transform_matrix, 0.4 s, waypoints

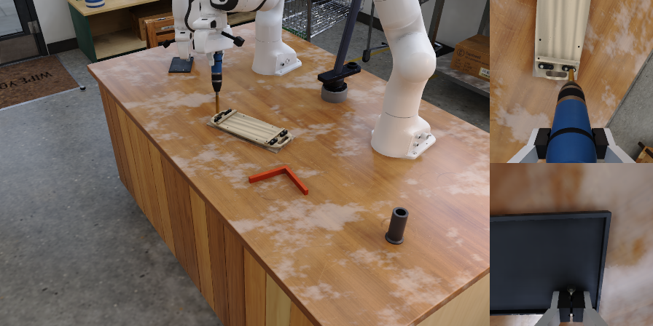R 311 -631 15, -1 1 -100, -59 -81 0, 2. L 442 -137 221, 16 27 -95, 85 46 27, 36. Camera 1173 1180 917, -43 -67 -60, -84 55 -2
right matrix: 0.807 -0.590 -0.014 0.311 -0.590 -0.807 0.011 -0.631 -0.018 -0.001 -1.000 0.015; gripper: 0.002
left matrix: -0.511 0.845 0.157 0.442 0.845 0.460 0.272 -0.137 0.158 0.272 -0.949 0.221; gripper: 0.036

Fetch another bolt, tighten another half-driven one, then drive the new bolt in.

right matrix: 0.807 -0.590 -0.013 0.311 -0.590 -0.807 0.011 -0.630 -0.017 -0.001 -1.000 0.015; gripper: 0.000
left matrix: -0.496 0.868 0.000 0.480 0.867 0.495 0.052 -0.092 0.045 0.026 -0.999 0.228; gripper: 0.000
